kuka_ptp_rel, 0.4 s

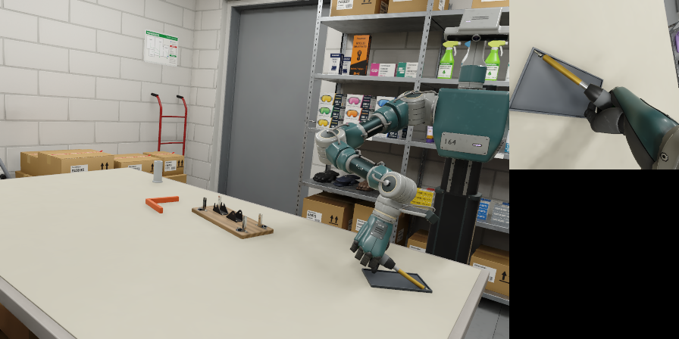R joints 61 31 -86 92 46 -85 48, 508 -97 17, -36 -35 -86, 90 13 -42, 0, tips 35 65 102, 20 39 66, 6 38 66, -10 35 61, -22 34 57. Torso joints 701. Base. Camera 1482 225 420, -79 -58 -18, -60 79 9

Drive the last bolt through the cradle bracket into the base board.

PTP_REL {A1 -0.18, A2 -0.59, A3 -0.05, A4 0.16, A5 -0.26, A6 -0.43, A7 0.62}
GRIP(0.4)
SET_middle({middle_x -1.0, middle_y 0.8, middle_z 0.8})
SET_ring({ring_x 1.2, ring_y -0.9, ring_z -1.0})
